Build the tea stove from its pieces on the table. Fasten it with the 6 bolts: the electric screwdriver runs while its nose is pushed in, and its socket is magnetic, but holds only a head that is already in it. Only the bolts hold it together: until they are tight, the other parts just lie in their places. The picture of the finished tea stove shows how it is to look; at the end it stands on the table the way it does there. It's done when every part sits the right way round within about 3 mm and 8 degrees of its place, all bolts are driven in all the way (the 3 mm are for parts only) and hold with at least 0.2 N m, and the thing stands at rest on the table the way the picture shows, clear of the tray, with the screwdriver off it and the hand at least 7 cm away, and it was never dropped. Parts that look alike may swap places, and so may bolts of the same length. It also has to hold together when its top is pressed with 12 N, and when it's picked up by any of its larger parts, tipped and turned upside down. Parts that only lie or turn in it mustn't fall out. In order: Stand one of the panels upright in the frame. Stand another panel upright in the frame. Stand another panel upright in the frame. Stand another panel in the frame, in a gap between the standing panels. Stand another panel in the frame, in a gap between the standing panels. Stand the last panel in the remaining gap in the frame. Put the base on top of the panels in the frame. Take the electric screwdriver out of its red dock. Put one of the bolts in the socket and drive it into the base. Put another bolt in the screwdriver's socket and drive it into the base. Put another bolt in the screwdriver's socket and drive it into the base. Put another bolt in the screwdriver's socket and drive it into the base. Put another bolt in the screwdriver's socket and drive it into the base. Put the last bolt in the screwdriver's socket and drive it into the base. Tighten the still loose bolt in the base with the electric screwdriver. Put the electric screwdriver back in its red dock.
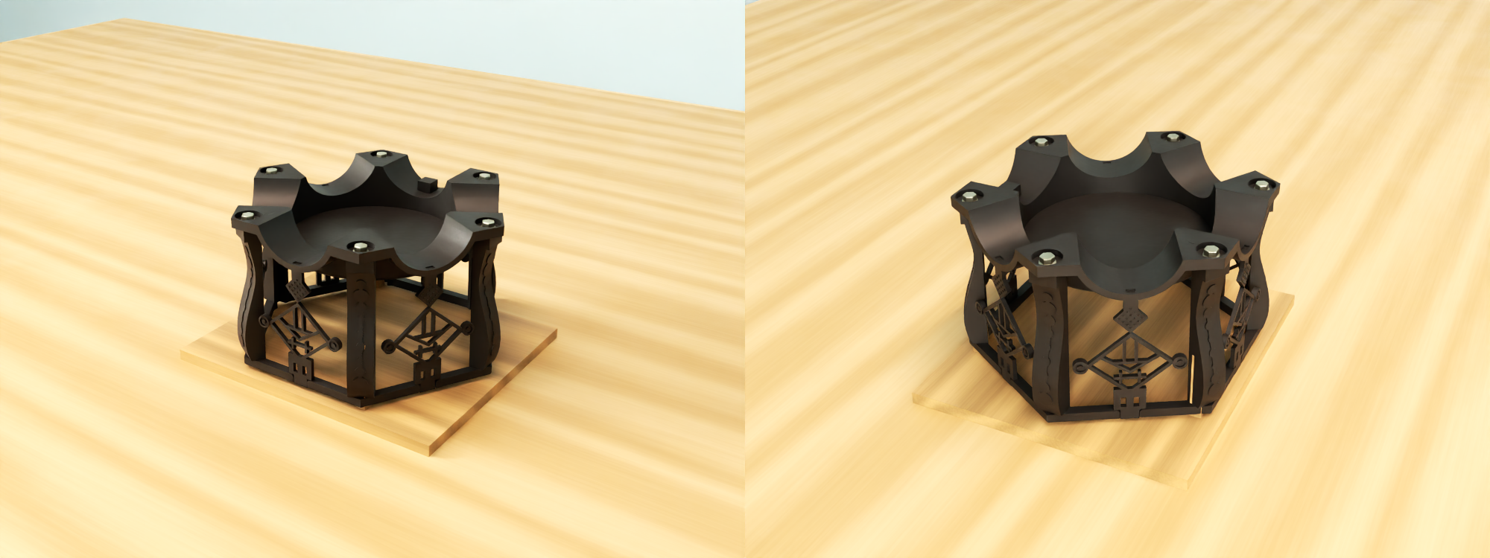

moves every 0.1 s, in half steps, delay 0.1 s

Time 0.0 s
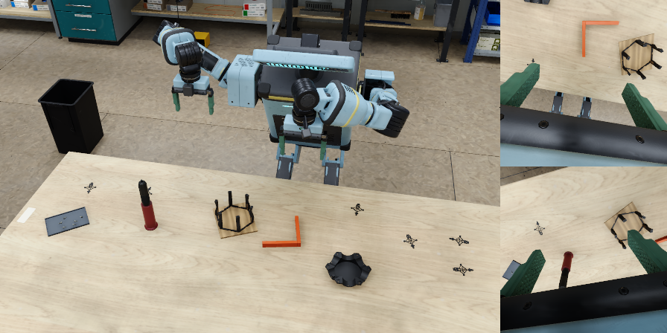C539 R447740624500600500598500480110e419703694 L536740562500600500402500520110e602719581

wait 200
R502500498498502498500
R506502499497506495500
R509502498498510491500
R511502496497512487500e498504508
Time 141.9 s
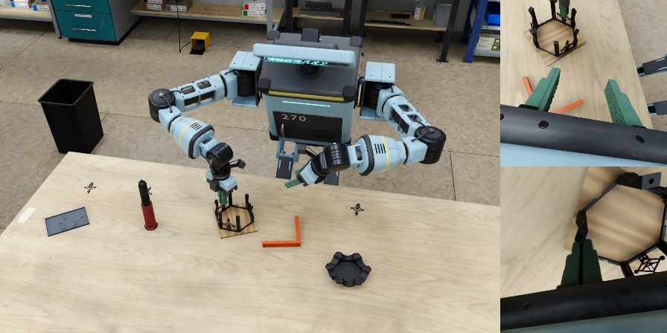C539 R469819593499600500574500433002e414747644 L529777577441571537552499585060e635744579

hold
R500502500
hold
hold
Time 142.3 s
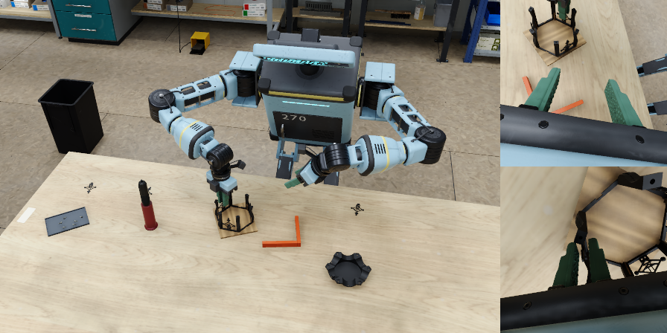C539 R469820593499600500574500433015e414747644 L529777577441571537552499585060e635744579

hold
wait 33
R500496500
R500490500
R500478498
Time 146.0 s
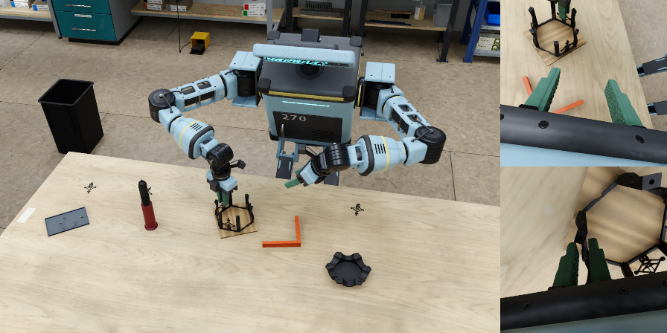C539 R469819593499600500574500433015e414747644 L529777577441571537552499585060e635744579

R502462498
R504452501e497474504
R502448502
R500454502
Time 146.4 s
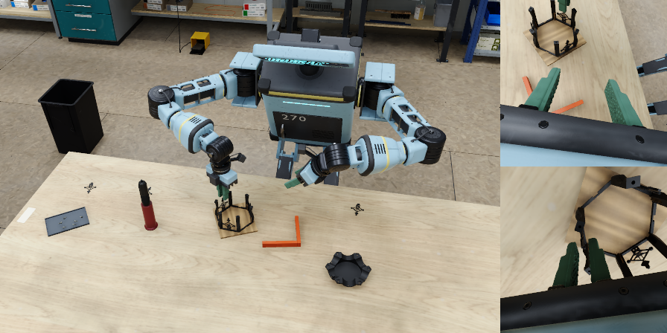C539 R469810593499600500574500433015e414743645 L529777577441571537552499585060e635744579

R498468500
R498482500
hold
hold
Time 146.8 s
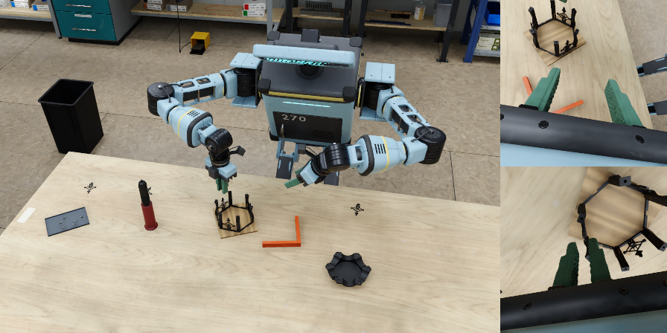C539 R469804593499600500574500433015e414740646 L529777577441571537552499585060e635744579

hold
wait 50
B500497500
B500493500
L498500500 B500488500
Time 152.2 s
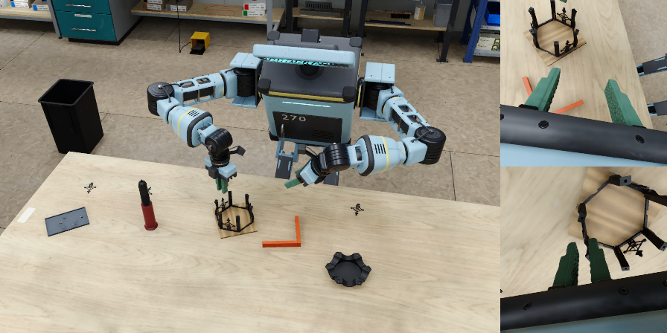C539 R468804593499600500574501433015e413740646 L529777577440571537552499585060e635744580

B500482500
B500478499
B500474499
B500471500
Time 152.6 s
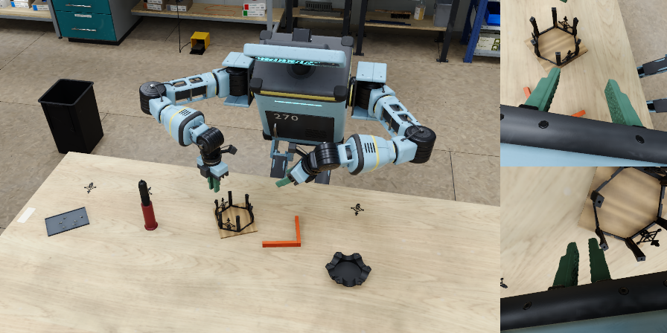C539 R460804595499600500574501433015e406740647 L520777578441571537552499585060e628744581

B500468500
B500466499
B500464499
B500464500
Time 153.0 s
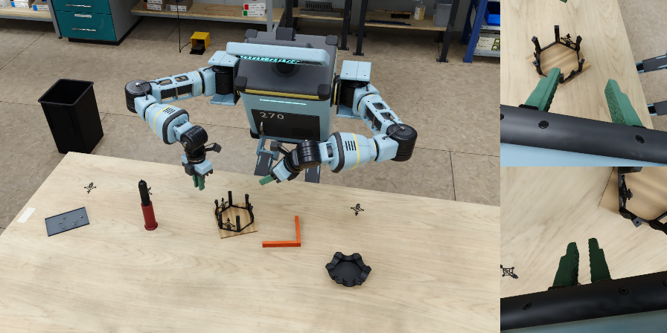C539 R446804598499600500574500433015e393740650 L506777581441571537552499585060e614744583

B500464500
B500465499
B500467499
B500469500
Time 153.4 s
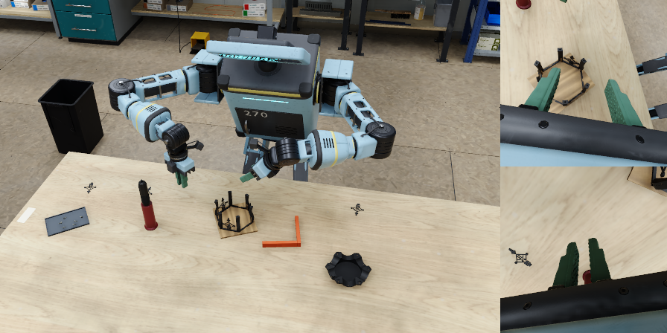C539 R430804601499600500574500433015e377740654 L490777585441571537553499585060e598744587

B500472500
B500475500
B500480499
B500484500
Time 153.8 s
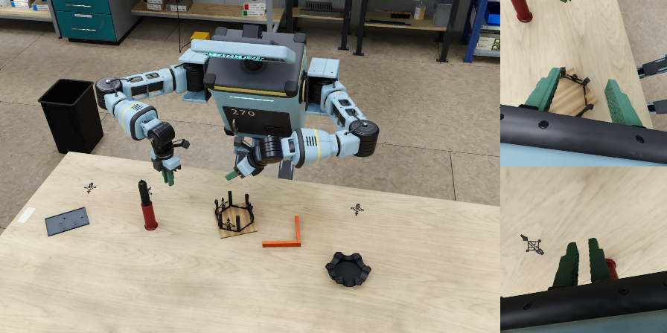C539 R418804604499600500574500433015e365740656 L479777587441571537553499585060e586744589

B500489500
B500495500
hold
hold
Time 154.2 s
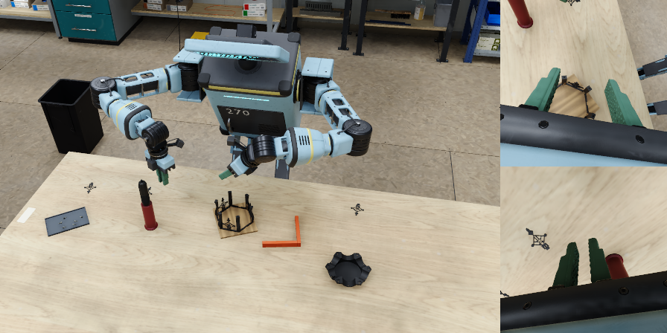C539 R414804604499600500574500433015e359740658 L474777588441572537553499585060e581744590

hold
hold
hold
hold
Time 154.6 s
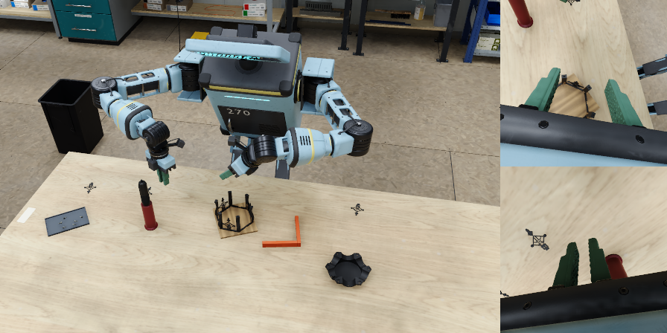C539 R414804604499600500574500433015e360740657 L475777588441571537553499585060e581744590

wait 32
L502500500500500500505
L512504500496504499500
L526510503492508498500
L554520505488514498497
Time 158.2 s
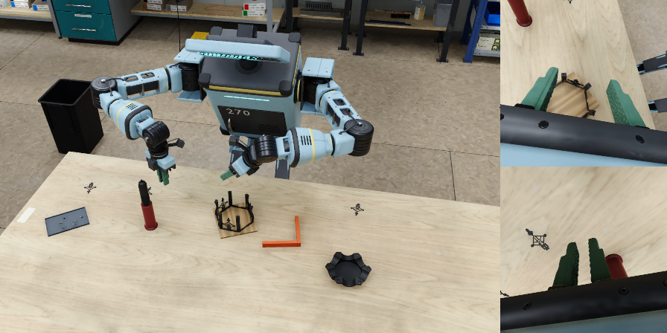C539 R414804604499600500574500433015e360740657 L477778588442572537554501584065e582744590

L580530508483520494500
L594534509479524494500
L600536510475528493507
L598538512475528493500
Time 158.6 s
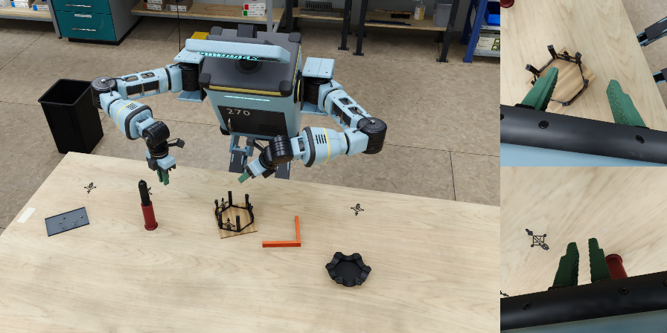C539 R415804604499600500574500433015e360740657 L494784589450579535567510574064e593745595

L596538509475528493500
L597534506477528493500
L597530504477528491500
L597532504475528491500e559496551
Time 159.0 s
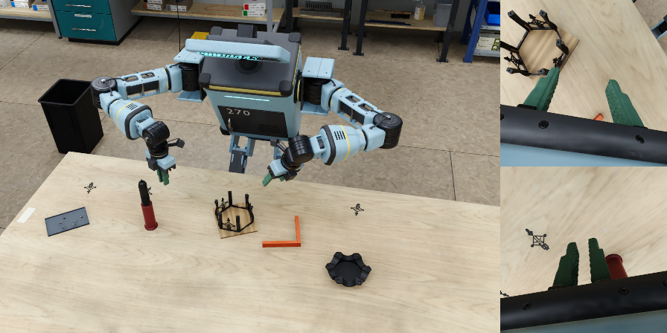C539 R414804604499600500574500433015e360740658 L516792591460587528581519555062e608747604

L599538504477528491500
L603538507479530492500
L604536509482530490500
L604534511484532487500
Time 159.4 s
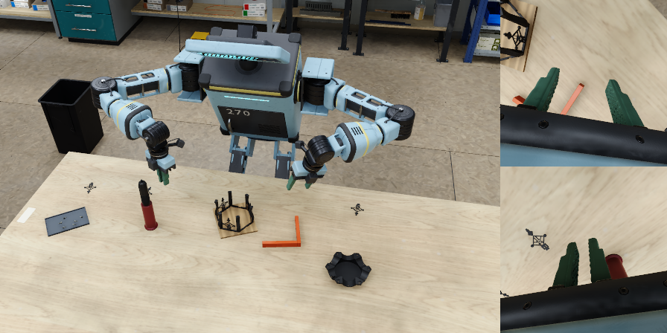C539 R414804604499600500574500433015e360741658 L538800592471593520592522532062e621747616

L602534513484532487500
L600532512484532487500
L602532511486532487500
L603532505486532487500
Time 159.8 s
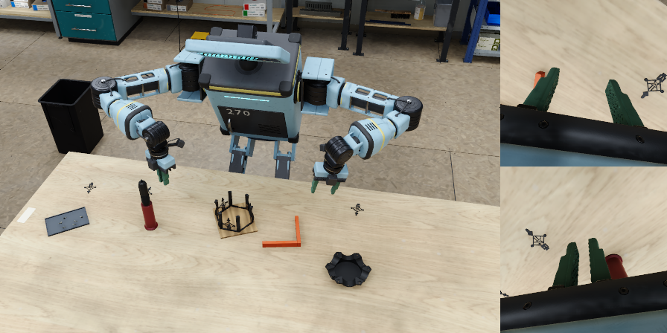C539 R414804604499600500574500433015e360741658 L561808594484598514599515506062e631748631

L604534501484532487500
L601534504484532487500
L593534507486528487500
L573536505490522490500
